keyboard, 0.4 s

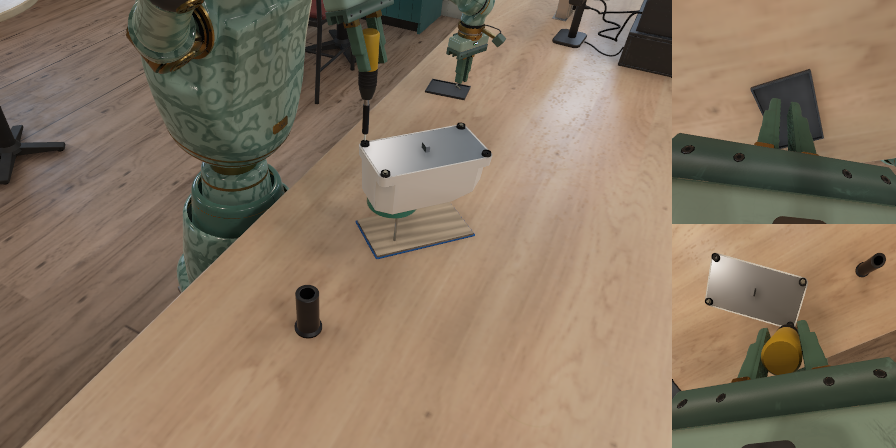R 64 421 887, 26 94 -24, -68 0 -73, 32. L 356 742 1455, -3 100 -2, -79 -3 -61, 10. Base. Camera 786, 1 66 75, 100 -1 0

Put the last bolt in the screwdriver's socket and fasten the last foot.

R> f4 x10 L> d4 f7 w10 i1 e3 l1
